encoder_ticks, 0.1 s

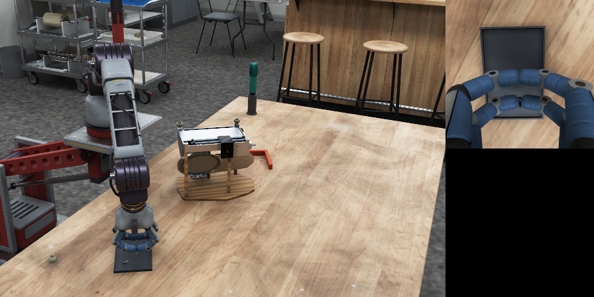R joints 50 64 60 2 72 -83, 725 -505 35, -15 24 -96, 85 53 0, 0, tips 18 -6 129, 18 6 129, -18 9 131, -18 -9 131. Torso joints 380. Base. Camera 1390 -1491 825, -36 84 -40, 91 41 2
2621,2774,2728,2076,2872,1103,0,18,-6,129,18,6,129,-18,9,131,-18,-9,131,380,0,0,2048

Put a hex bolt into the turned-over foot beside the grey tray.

2632,2802,2680,2113,2959,1161,0,18,-2,127,18,-1,125,-18,-1,125,-18,1,125,380,0,0,2048
